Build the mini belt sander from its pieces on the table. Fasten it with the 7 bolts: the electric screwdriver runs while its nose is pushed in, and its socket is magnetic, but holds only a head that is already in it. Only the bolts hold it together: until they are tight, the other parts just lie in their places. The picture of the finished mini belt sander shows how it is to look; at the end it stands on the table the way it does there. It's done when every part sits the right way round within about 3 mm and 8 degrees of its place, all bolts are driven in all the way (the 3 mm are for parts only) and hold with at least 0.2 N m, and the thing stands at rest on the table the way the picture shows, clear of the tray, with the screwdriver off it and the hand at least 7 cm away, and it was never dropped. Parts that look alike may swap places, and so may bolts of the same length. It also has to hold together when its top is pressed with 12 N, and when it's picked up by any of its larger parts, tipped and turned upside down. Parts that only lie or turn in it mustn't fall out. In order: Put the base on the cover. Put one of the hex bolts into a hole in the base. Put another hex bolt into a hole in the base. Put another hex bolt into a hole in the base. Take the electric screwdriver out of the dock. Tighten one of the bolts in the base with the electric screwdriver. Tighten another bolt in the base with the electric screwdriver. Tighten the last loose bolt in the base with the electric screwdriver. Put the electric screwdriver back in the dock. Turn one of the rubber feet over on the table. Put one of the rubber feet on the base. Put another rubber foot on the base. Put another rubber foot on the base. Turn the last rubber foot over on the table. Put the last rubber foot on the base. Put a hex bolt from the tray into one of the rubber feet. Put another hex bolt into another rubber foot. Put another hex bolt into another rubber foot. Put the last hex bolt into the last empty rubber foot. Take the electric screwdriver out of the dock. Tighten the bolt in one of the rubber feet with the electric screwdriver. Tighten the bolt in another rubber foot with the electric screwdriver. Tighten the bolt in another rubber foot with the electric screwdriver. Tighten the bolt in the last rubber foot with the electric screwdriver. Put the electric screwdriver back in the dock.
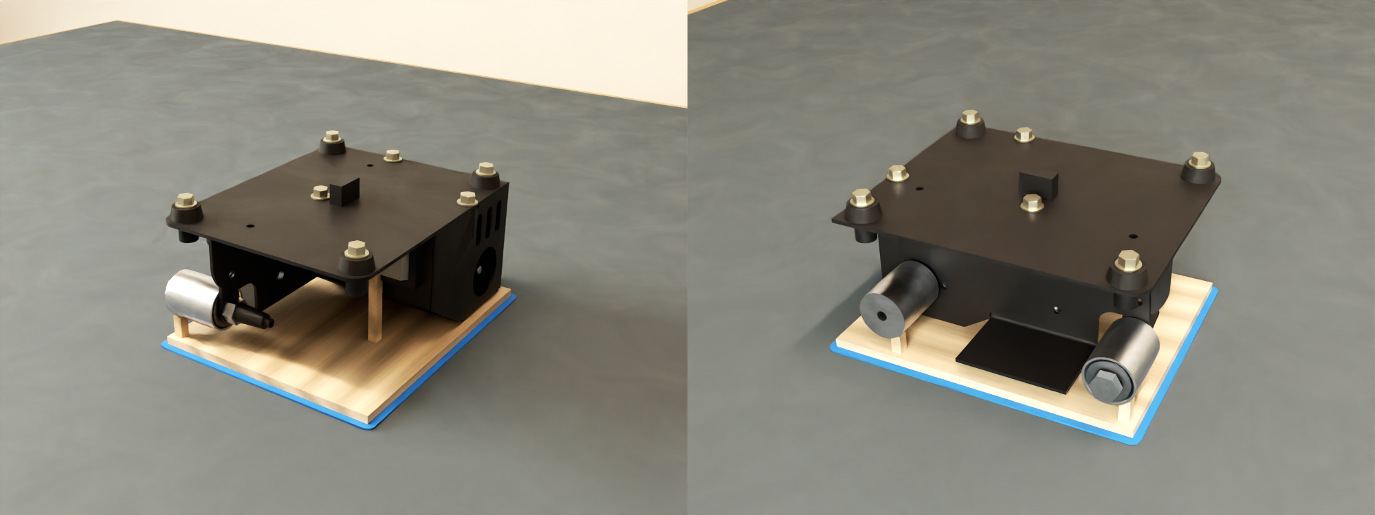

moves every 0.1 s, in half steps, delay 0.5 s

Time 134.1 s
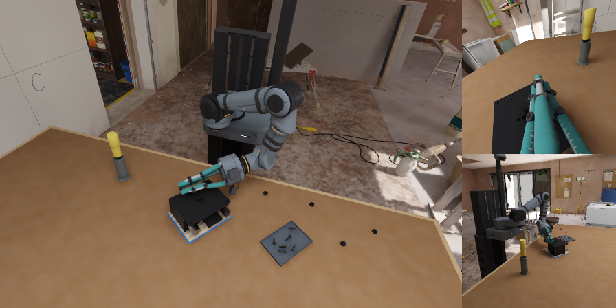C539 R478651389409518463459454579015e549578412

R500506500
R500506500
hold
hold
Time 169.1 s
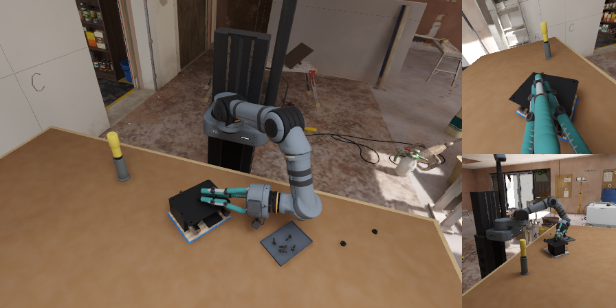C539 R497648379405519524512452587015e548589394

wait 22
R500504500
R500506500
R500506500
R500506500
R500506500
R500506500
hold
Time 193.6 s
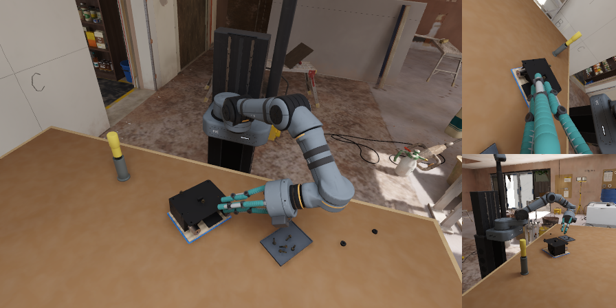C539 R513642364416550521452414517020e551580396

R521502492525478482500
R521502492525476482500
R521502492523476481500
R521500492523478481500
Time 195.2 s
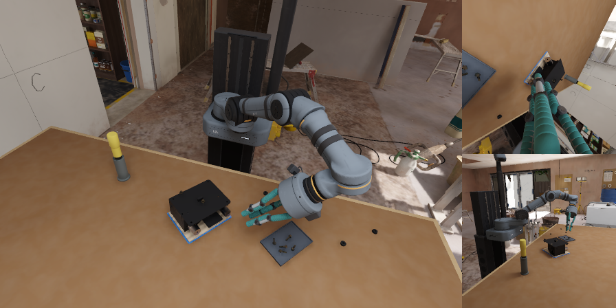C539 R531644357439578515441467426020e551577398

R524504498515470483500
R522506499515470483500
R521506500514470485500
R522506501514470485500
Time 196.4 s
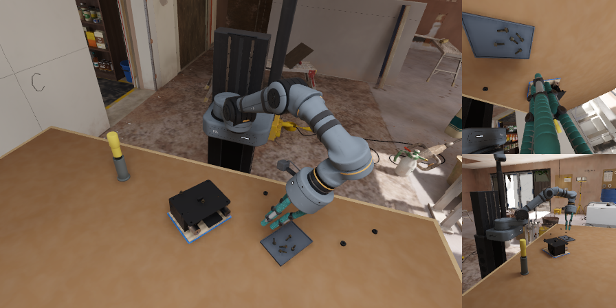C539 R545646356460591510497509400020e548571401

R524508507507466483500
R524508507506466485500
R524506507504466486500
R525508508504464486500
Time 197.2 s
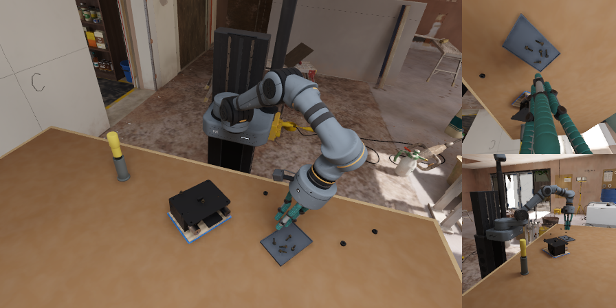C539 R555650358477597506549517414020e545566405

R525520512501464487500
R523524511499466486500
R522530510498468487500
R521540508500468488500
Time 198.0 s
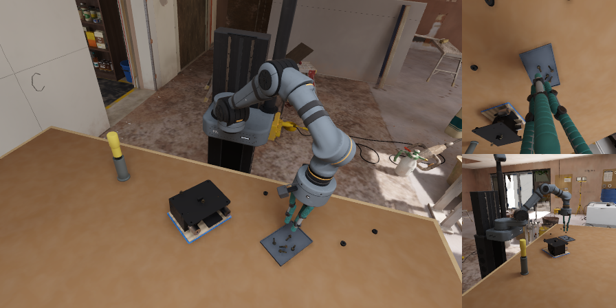C539 R566657363495600501589505455020e541562409

R500512500500500500500
hold
hold
R500500500
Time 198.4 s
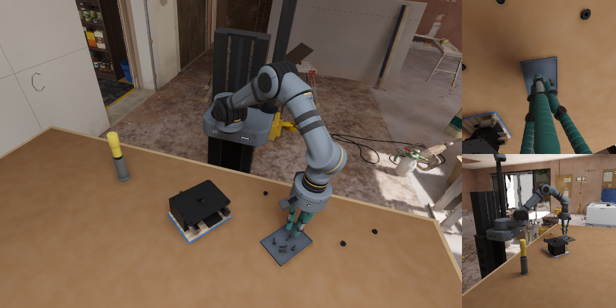C539 R569666364500600500595500468020e541564408

hold
hold
hold
hold
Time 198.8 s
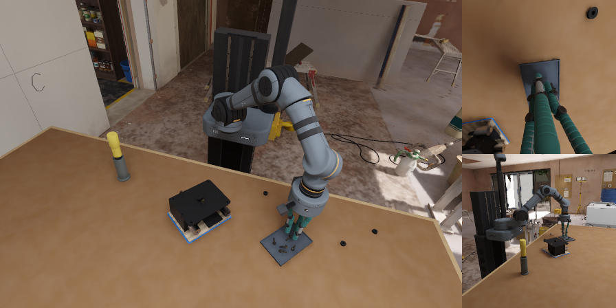C539 R569670364500600500595500469020e542565407

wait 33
R500506500
R500512500
R499514502
R500512500
R500508500
R500506500
hold
R500502500
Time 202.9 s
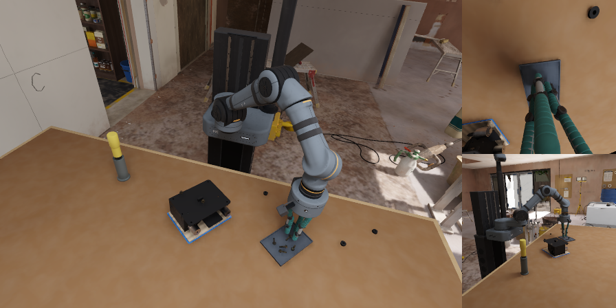C539 R569671364500600500595500468020e542566406

R500500500501500498490
hold
R500500500500500500500
hold
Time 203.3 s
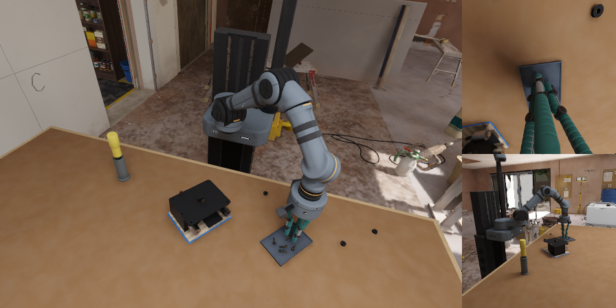C539 R569673364500600500595500468020e542567406

hold
R500500500500500500495
hold
hold
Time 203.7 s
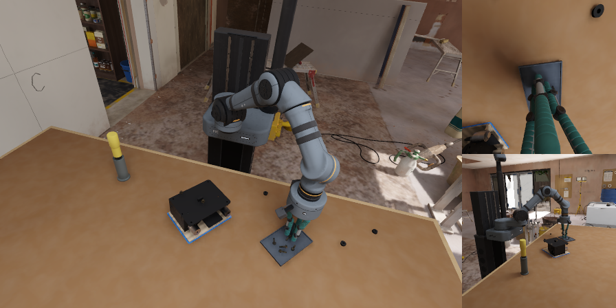C539 R569673364501600500595500468015e542567406

hold
hold
hold
hold
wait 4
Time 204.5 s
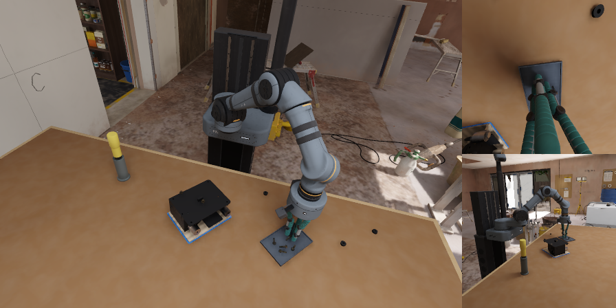C539 R569673364500600500595500468014e542567406

hold
hold
hold
hold
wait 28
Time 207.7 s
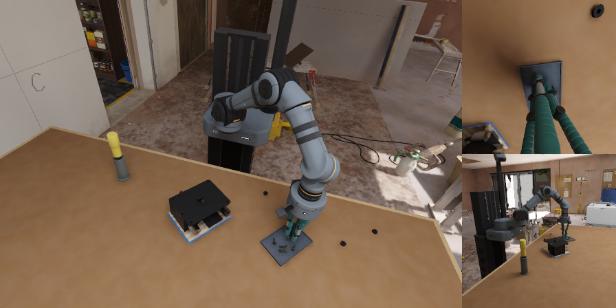C539 R569673364500600500595500468014e542567406

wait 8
R500498500
R500490500
R499474502
R497452501501504503500
R494436499500512504500
R489444496499522509500
R482460494500530512500
R482472494499534513500
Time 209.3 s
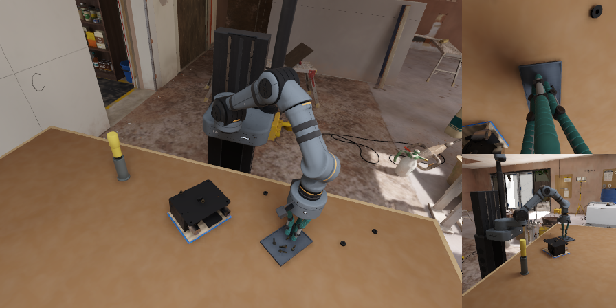C539 R569672364500600500595500469014e542566406

R481478493499536513500
R480484495496536514500
R478488494496536514500
R478492494496534514500
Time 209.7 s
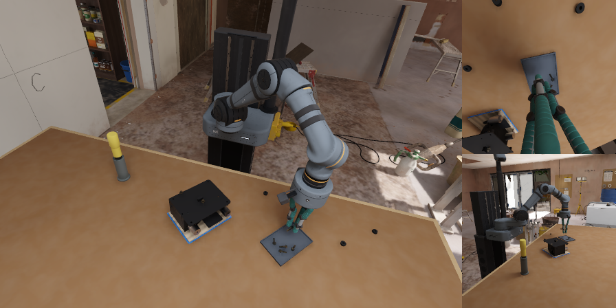C539 R567660364496600500591503458014e541562409

R476494493495534513500
R476494493492534514500
R476492493492534514500
R474494494492534514500
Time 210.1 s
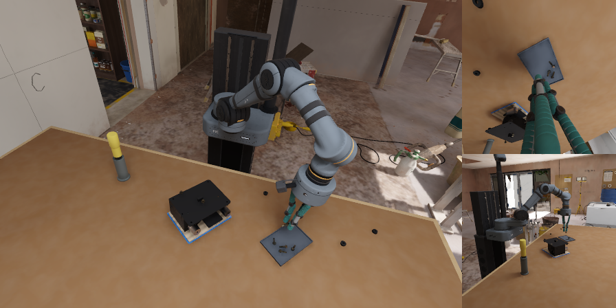C539 R562655363486599501573511433014e543562409

R474496494492532514500
R472496493490532513500
R472496493490534513500
R471496494489532515500
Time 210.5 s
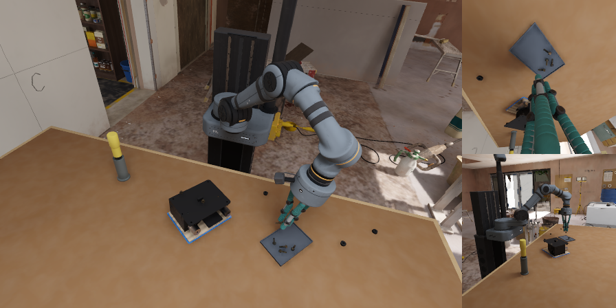C539 R557654361477597501552513416014e545563408

R471496494487532514500
R471496494487532514500
R472496493487532514500
R472496493485530514500
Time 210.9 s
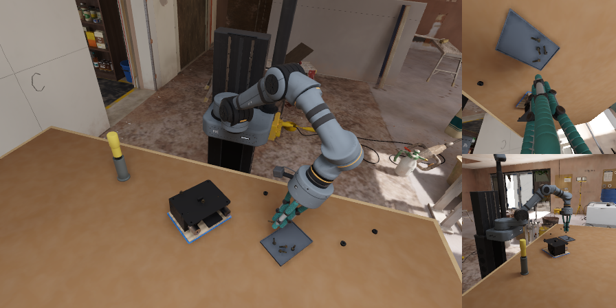C539 R551653360469595501531511406014e546564407

R469496493485530514500
R468496495483530513500
R469496493483530513500
R469494493483530513500
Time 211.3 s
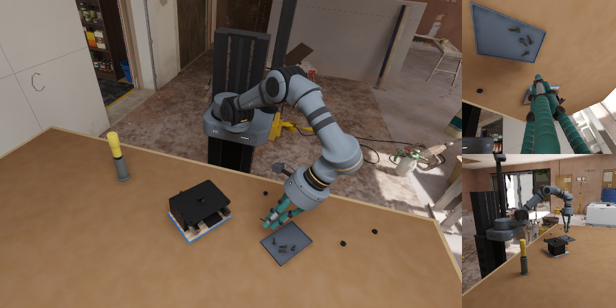C539 R545652359460592502507505400014e547565406

R470494496483530513500
R467494497482530515500
R467494497480528514500
R469494498480528514500
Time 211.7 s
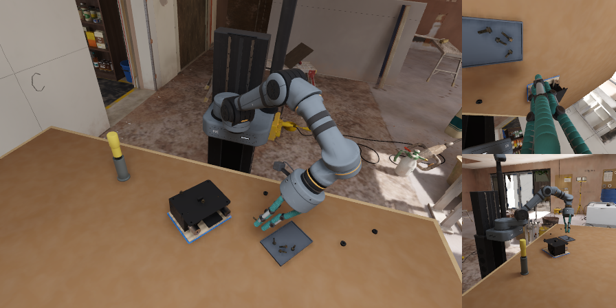C539 R538651357450587501481491402014e547567405

R468494500480528514500
R468494500479528513500
R468496500479526513500
R468494500478526515500
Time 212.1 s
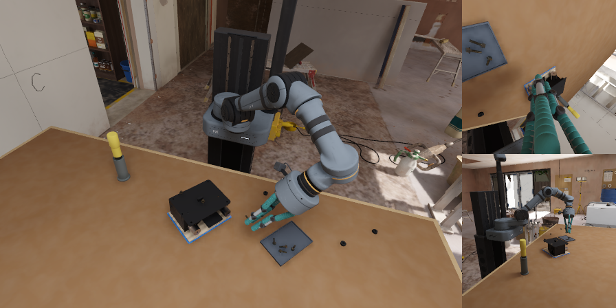C539 R531650356442582502462475411014e547568403

R468492500478526515500
R468492500476524514500
R469494501476524514500
R469492501474524513500
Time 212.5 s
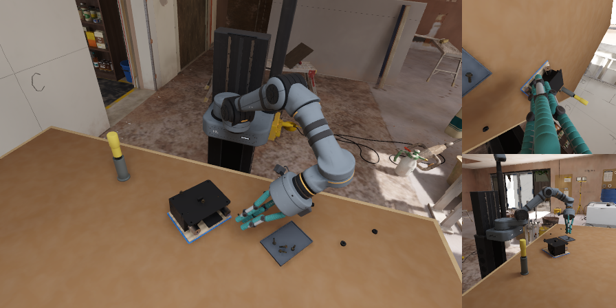C539 R525648356436577502449460424014e547569403

R470492503474524513500
R470492503474522513500
R469492505475522515500
R470492503473522514500
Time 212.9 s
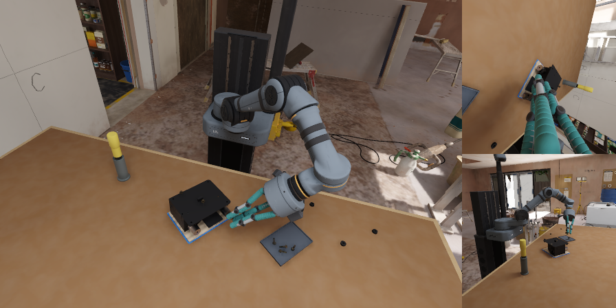C539 R518647356429570502442442443014e546569402

R470494503473520514500
R472492504473520514500
R472492504471520513500
R471494506471518513500
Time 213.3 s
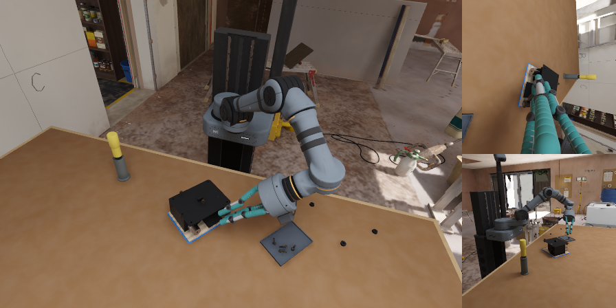C539 R510645357422562502440426469014e545570401

R471494506471518513500
R474492508471518513500
R474492508470516512500
R474494508469516514500
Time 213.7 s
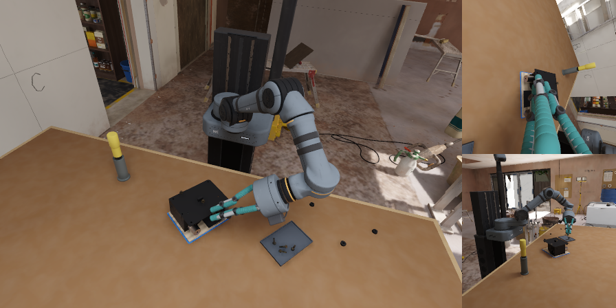C539 R505644358417555503445417491014e545571400

R472494509469516514500
R473494510469514514500
R473496510469512514500
R475498511470514512500
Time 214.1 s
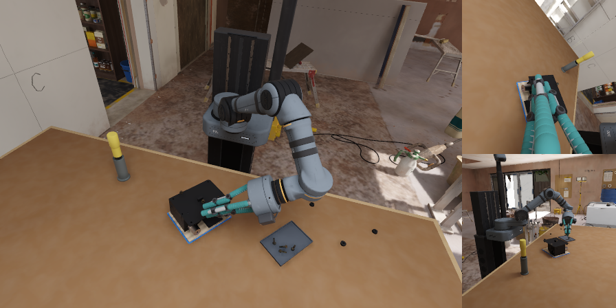C539 R499642360412547503454413517014e544572400

R477500512470514512500
R478500510467512513500
R478500510466510515500
R475502511469510514500
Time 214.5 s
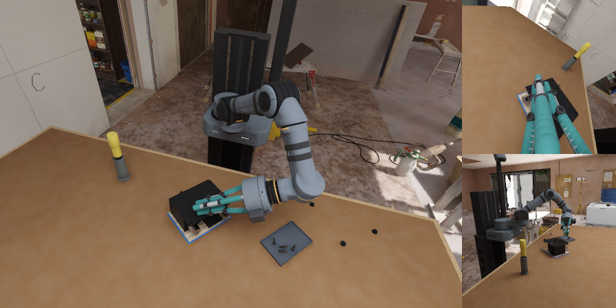C539 R492641362407537502468417545014e542573399

R475504511469508514500
R480508511470508512500
R483512509473506510500
R487520506479504508500
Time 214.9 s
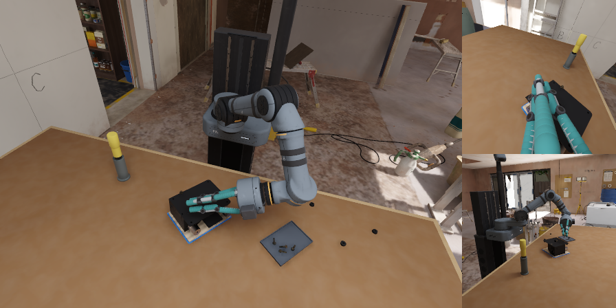C539 R488641364405530503479426564014e541575397

R490526506485504505500
R494526503492502502500
R497520501
R500510500
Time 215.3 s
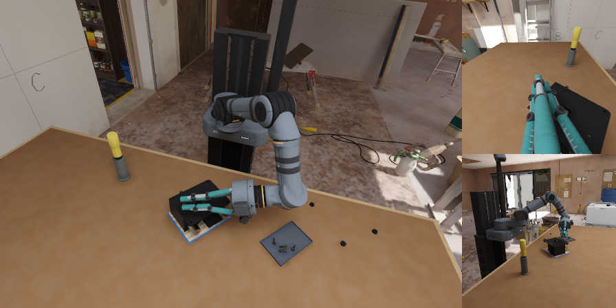C539 R483642366402521503490442581014e540578395

hold
hold
hold
hold
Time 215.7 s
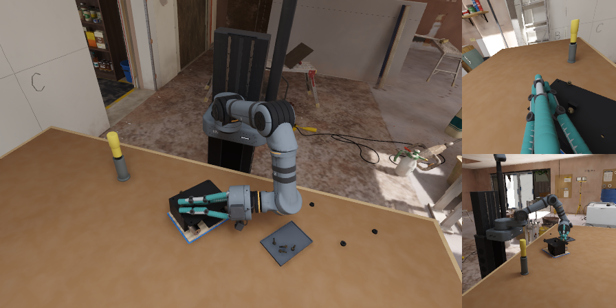C539 R481647367402518503494449586014e541584393

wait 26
R502502501
R502504501
R500506500
R500506500
R500506500
R500504500
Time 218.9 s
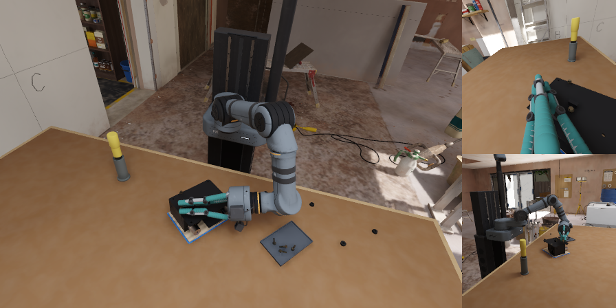C539 R481648367402518503494449586014e541584393

R500504500
R500504500
R500504500
R500504500
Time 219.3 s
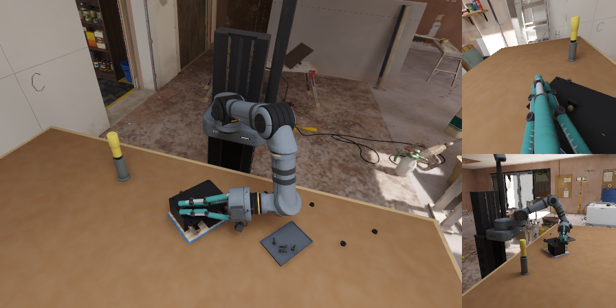C539 R481649367402518503494449586014e541585392

hold
R500502500
R500504500
R500504500
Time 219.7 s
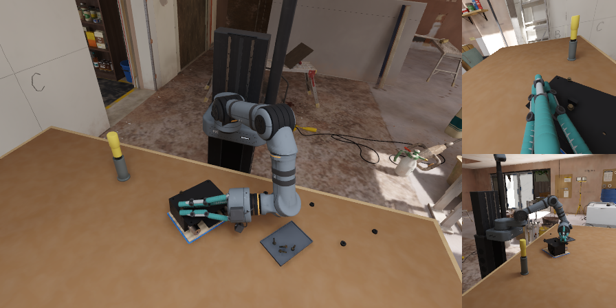C539 R481650367402518503494449586014e541586392

R500504500
R500502500
R500504500
R500506500
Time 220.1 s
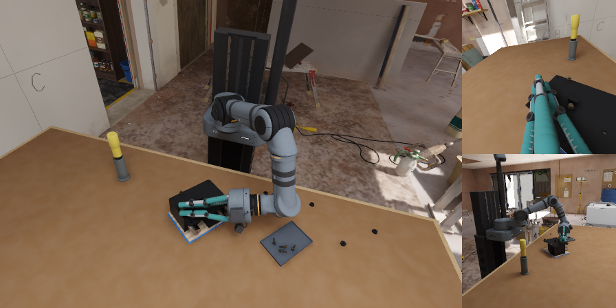C539 R481650367402518503494449586014e541587392

R500506500
hold
hold
hold
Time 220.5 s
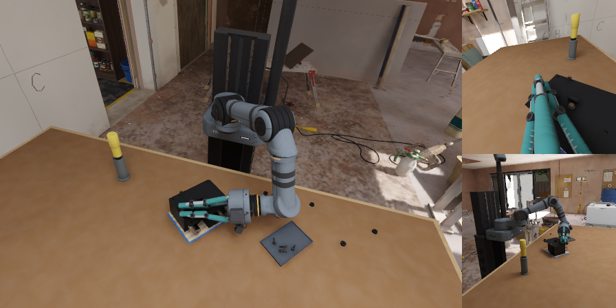C539 R481651367402518503494449586014e541587392

hold
hold
hold
hold
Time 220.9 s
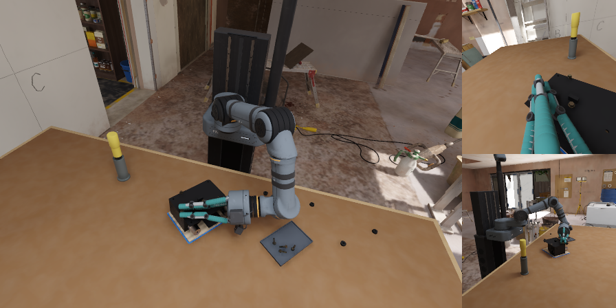C539 R481652367402518503494449586014e541588391

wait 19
R500500500500500500514
R500500500500500500505
hold
hold
hold
hold
hold
hold
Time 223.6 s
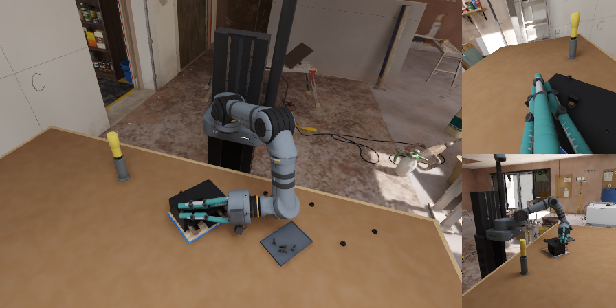C539 R481652367402518503494449586020e541588392

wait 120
R500494500
R503484499
R500464500500500500540
R497440501498500499540
R484424500497502494540
R464414502496502486536
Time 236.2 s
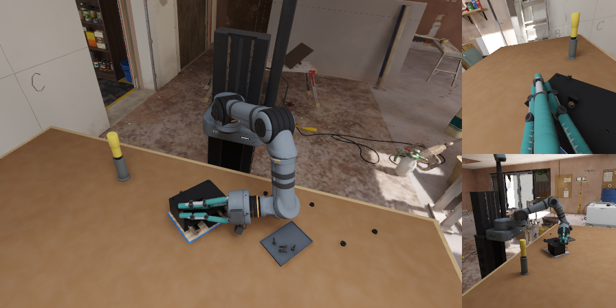C539 R481652367402518503494449586019e541588392

R443420506493502480500
R428432511492502474500
R424446516491504472500
R422454522490506469500
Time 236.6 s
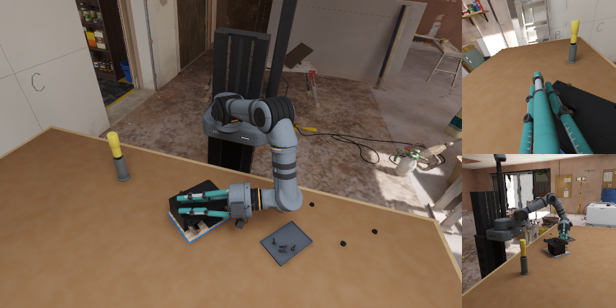C539 R481643367402519503493450586032e540582394

R425462525489506468500e407444575
R426468528490506466500
R426474531491506467500
R428476536491506467500
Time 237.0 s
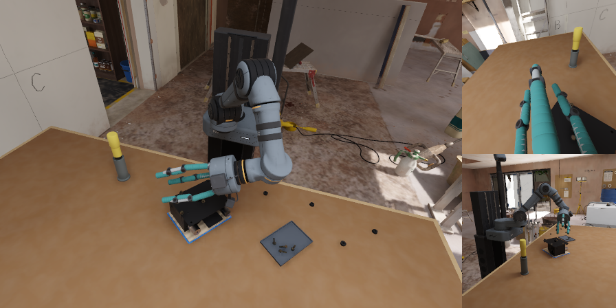C539 R469626369407536503486456589064e526562405

R433478539491508467500
R435480543491508464500
R440482546492508465500
R443482550492510465500
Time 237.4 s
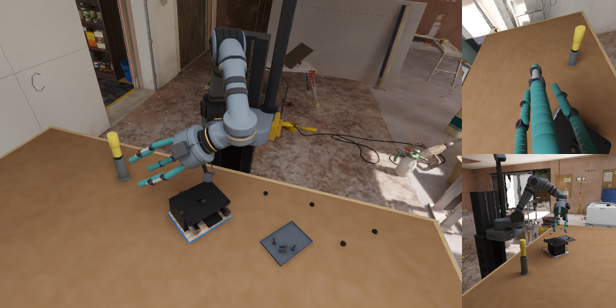C539 R450618376420560503479469593064e502547426

R446486552492510465500
R448488557492510465500
R451490564494510466500
R456490567497510466500
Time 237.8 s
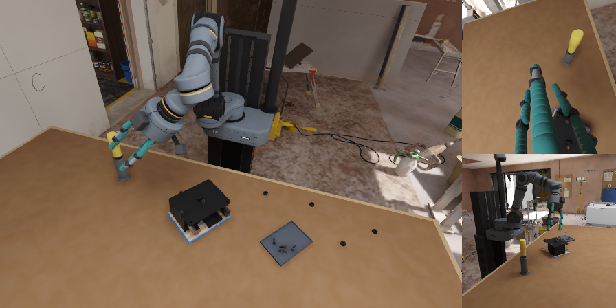C539 R437614385438579502478480596064e490543440

R460494569497510466500
R461496570497510466500
R464500574497510466500
R466506573497510466500
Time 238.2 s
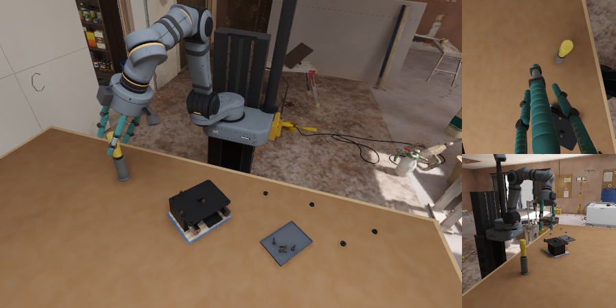C539 R427611396458591501481490598064e482542448

R474528561499508474500
R484556539500506484500
R497570517
R501566505501500498500
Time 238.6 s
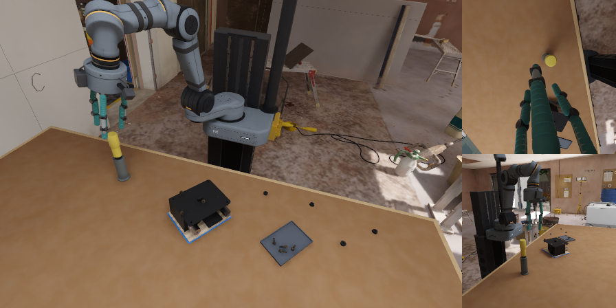C539 R418610411482598501487497599064e471543454

R502554501500500500500
R499544502
R500532500
R500520500
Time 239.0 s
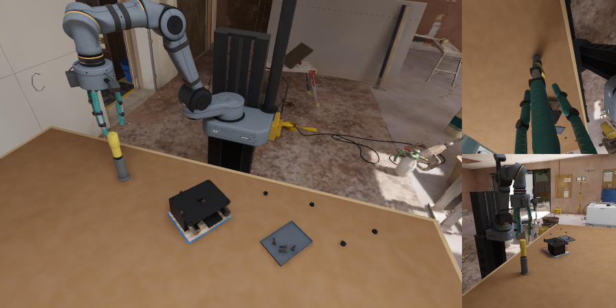C539 R414618422499600500492500600064e460544459

R500510500
hold
hold
R500500500
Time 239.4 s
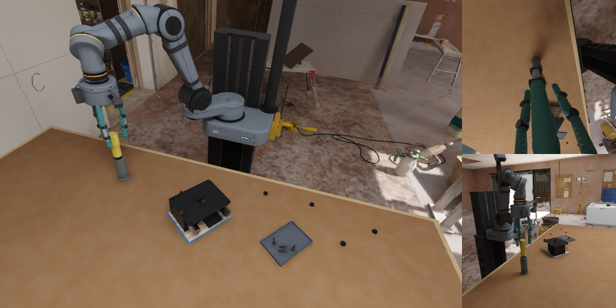C539 R414630423500600500492500600064e459545458

hold
hold
hold
hold
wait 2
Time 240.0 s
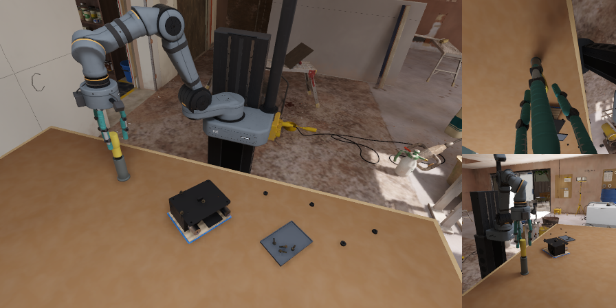C539 R414631423500600500491500600064e459545458

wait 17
R500500500500500500460
R500500500500500500460
R500500500500500500460
R500500500500500500460
R500500500500500500460
R500500500500500500461
hold
hold
hold
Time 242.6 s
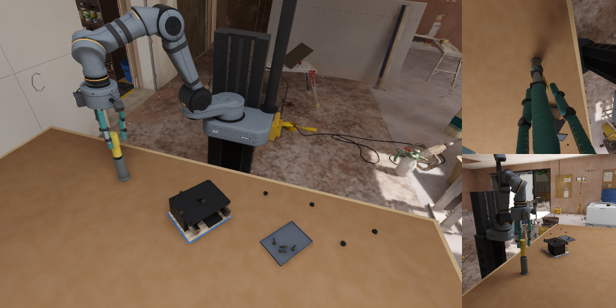C539 R414631423499600500492500600048e459545458

hold
hold
hold
hold
